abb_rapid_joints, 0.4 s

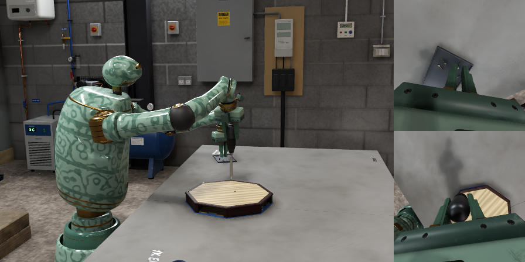R joints 115 28 -80 84 132 -108 31, 605 -93 988, 13 24 -96, 87 -49 -1, 36. L joints 72 40 -40 78 110 -137 6, 609 350 798, 0 0 -100, -92 -39 0, 11. Torso joints 184. Base. Camera 417 -1952 1373, 3 98 -19, 100 -3 -2
T_ROB_R: MoveAbsJ [115.5,27.9,-80.3,83.8,132.4,-107.6,31.5], vmax, fine, tool0;
T_ROB_R: g_MoveTo 35.8;
T_ROB_L: MoveAbsJ [71.8,40.1,-40.4,77.8,109.7,-136.8,5.8], vmax, fine, tool0;
T_ROB_L: g_MoveTo 10.7;
Set_torso [183.6];
Set_base [0.0,0.0,0.0];

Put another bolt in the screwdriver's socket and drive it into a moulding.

T_ROB_R: MoveAbsJ [114.9,28.2,-80.3,84.1,131.9,-107.3,31.2], vmax, fine, tool0;
T_ROB_R: g_MoveTo 25.8;
T_ROB_L: MoveAbsJ [69.1,39.9,-38.9,77.3,106.2,-134.2,1.1], vmax, fine, tool0;
Set_base [0.0,-0.1,0.0];
